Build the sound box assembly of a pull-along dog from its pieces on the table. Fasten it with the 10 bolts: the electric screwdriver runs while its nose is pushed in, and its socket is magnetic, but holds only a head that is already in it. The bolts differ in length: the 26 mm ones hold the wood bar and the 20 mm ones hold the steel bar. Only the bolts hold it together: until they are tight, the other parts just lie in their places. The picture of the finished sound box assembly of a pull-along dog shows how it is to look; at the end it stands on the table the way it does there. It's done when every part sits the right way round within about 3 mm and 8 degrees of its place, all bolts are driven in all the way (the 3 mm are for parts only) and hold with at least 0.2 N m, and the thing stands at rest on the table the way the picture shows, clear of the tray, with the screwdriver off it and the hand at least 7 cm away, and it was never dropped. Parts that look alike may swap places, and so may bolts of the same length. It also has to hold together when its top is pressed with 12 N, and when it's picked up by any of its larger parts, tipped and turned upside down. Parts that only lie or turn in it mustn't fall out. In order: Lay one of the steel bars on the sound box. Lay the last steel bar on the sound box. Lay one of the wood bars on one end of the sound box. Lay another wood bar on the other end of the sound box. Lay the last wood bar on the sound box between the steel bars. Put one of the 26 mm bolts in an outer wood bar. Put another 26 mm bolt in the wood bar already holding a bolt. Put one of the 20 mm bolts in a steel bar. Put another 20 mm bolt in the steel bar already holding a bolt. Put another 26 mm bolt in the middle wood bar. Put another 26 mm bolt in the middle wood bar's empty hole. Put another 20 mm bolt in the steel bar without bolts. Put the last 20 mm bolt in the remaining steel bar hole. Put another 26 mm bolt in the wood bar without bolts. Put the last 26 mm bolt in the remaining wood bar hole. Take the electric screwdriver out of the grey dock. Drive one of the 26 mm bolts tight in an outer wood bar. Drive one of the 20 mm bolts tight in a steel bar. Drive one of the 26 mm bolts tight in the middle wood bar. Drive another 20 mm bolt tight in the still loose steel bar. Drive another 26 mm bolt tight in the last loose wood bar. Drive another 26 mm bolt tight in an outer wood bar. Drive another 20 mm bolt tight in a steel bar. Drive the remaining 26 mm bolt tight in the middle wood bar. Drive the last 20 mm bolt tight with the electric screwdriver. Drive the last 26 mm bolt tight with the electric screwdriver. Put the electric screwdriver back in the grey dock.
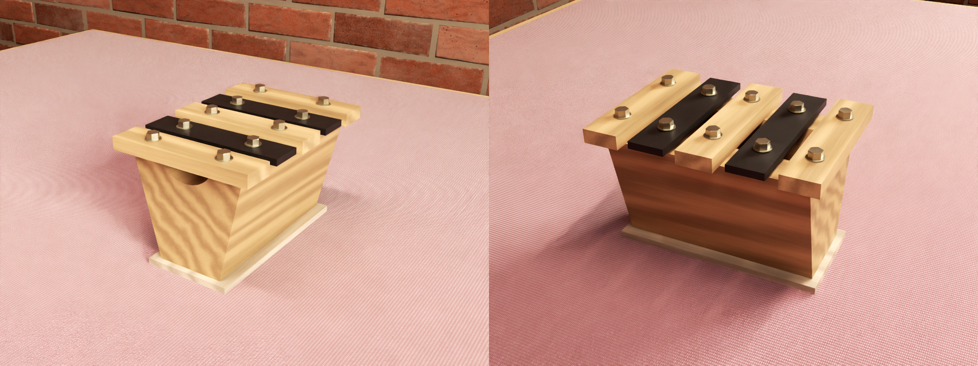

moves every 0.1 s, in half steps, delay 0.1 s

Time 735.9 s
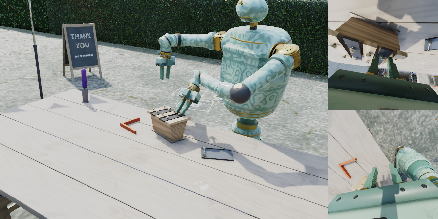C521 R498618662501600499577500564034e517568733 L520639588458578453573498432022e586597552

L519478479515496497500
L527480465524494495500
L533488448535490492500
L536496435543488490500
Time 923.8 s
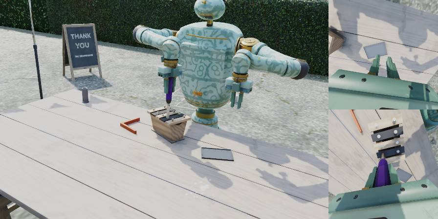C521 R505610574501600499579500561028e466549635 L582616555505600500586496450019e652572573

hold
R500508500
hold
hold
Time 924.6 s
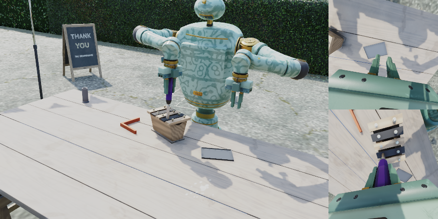C521 R505611574501600499579500561028e466549635 L582616555505600500586496450019e652572573

R500508500
hold
hold
R500508500
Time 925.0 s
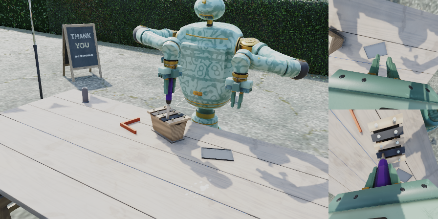C521 R505611574501600499579500561028e467549635 L582616555505600500586496450019e652572573

hold
hold
R500510500
hold
hold
R500508500
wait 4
Re496526500
hold
hold
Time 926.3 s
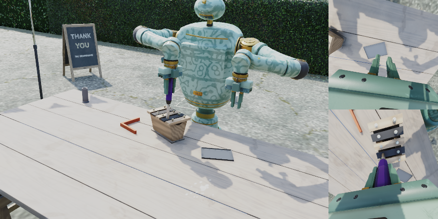C521 R505611574500600499579500561028e466552635 L582616555505600500586496450019e652572573

hold
hold
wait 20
R500504500
R500498500
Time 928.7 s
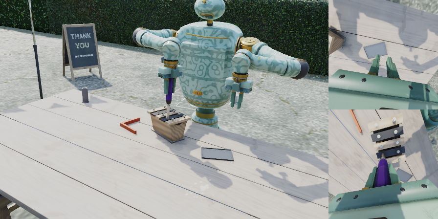C521 R505611574501600499579500561028e466552635 L582616555505600500586496450019e652572573

R502490501
R502482501
R506474494
R510468487
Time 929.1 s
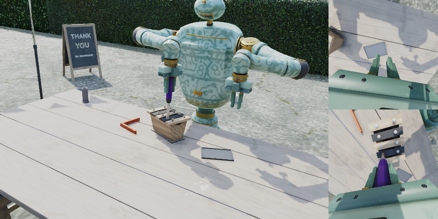C521 R506608574501600500579500561028e467550635 L582616555505600500586496450019e652572573

R518476481497500501500
R523486476
R524494475
R519498476
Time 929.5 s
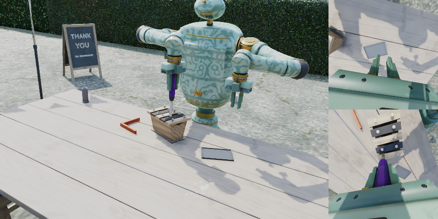C521 R510605569501600499579500561028e473549632 L582616555505600500586496450019e652572573

R512500484
R508500491
R504500498
hold
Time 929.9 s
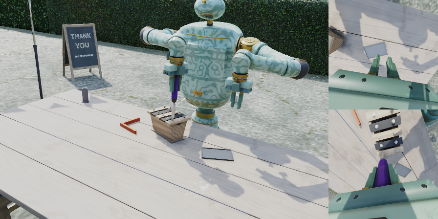C521 R512605566501600498579500561028e476549630 L582616555505600500586496450019e652572573

hold
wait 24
R501502503
R499508502
R499510502
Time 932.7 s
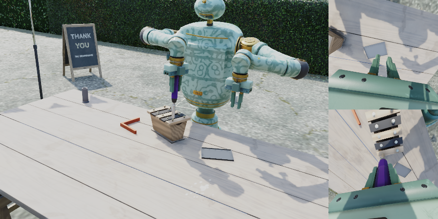C521 R512606567501600498579501561028e476550630 L582616555505600500586496450019e652572573

R499510502
R499512502
hold
hold
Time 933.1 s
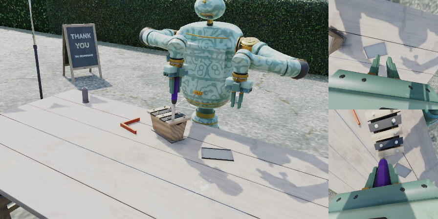C521 R512608567501600498579500561028e476551630 L582616555505600500586496450019e652572573

hold
R500508500
hold
hold
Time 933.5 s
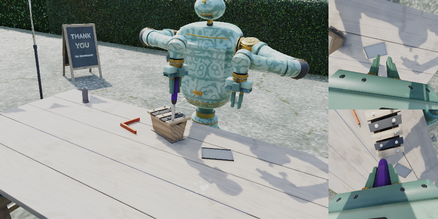C521 R512608567501600499579500561028e476551630 L582616555505600500586496450019e652572573

R498508499
hold
hold
R502508501
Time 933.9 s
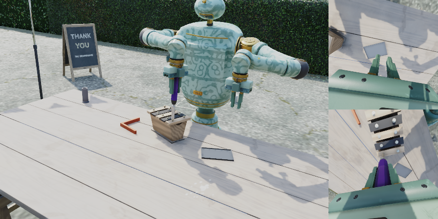C521 R512608567501600499579500561028e476551630 L582616555505600500586496450019e652572573

hold
hold
R498510503
hold
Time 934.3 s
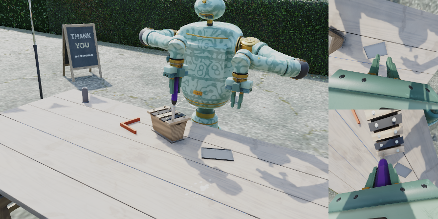C521 R511608567500600499579501561028e476551630 L582616555505600500586496450019e652572573

hold
R494508499
hold
R501510503
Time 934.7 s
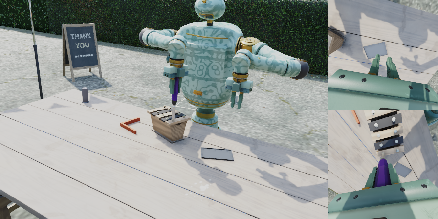C521 R511608567500600498579501561028e476551630 L582616555505600500586496450019e652572573

hold
R496508500
hold
hold
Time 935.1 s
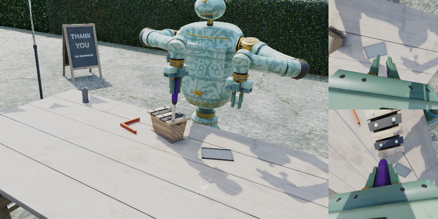C521 R511608566500600498579501561028e476551630 L582616555505600500586496450019e652572573

hold
hold
R496510500
hold
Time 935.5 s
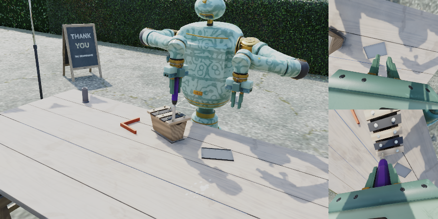C521 R512608566501600497579501561028e476551630 L582616555505600500586496450019e652572573

hold
hold
hold
hold
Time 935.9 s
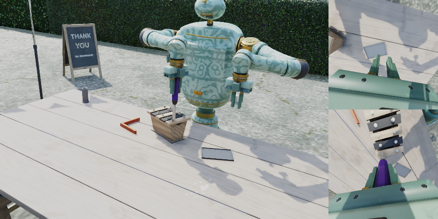C521 R512608566501600497579501561028e476551630 L582616555505600500586496450019e652572573

hold
hold
hold
hold
